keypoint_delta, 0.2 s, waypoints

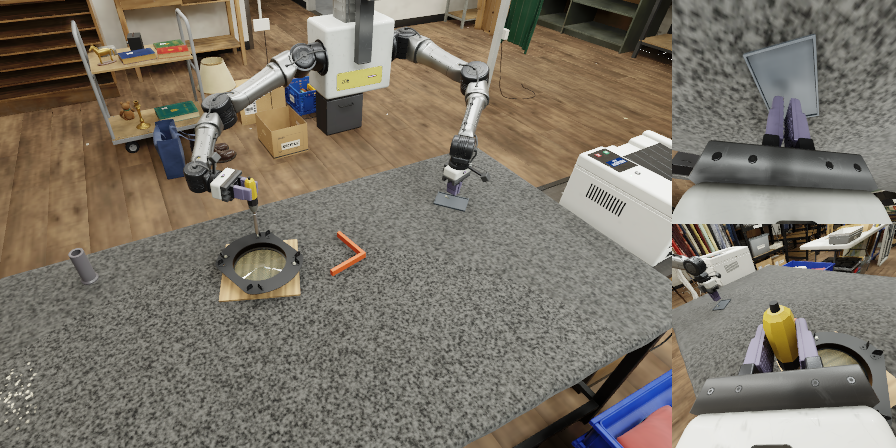R -246 723 1003, 95 6 -31, -31 -1 -95, 29. L 426 891 1245, 0 100 0, -74 0 -67, 7. Base. Camera 942, 0 65 76, 100 0 0

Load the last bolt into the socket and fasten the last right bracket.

R499501499492500473510500528 L500500500496500496503500502 B500500500
